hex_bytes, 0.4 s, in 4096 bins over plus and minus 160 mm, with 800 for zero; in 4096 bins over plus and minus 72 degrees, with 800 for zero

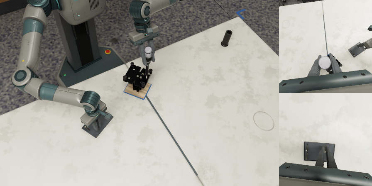R -197 1331 626, 0 100 0, -62 0 -78, 10. L 57 1069 844, 17 94 -29, -86 0 -51, 33. Base. Camera 2128, 1 85 53, 100 -1 0

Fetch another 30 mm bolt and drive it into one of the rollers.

800800800800800800EC57E27FD840800800800DC9800800800
